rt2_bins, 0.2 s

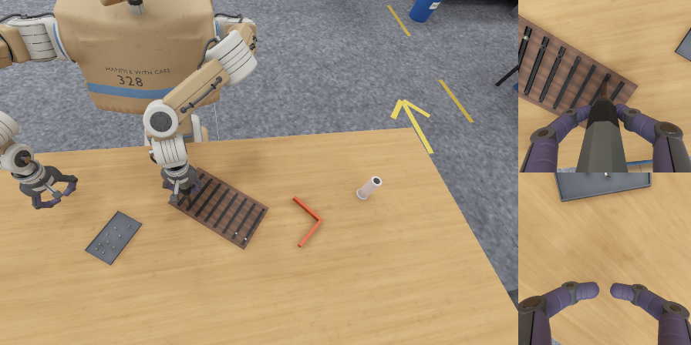R 370 -303 850, 0 0 -100, 66 -75 0, 11, tips 0 -14 130, 0 14 131. L 420 55 897, -3 3 -100, -15 -99 -2, 23, tips 0 19 145, 0 -21 146. Base. Camera 785 117 1637, -46 21 -86, 20 97 12

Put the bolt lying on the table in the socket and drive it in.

0 128 128 128 128 128 128 233 128 128 128 128 128 128 128 128 128 128 128 128 239 128 128 128 128 128 128 128 128 128
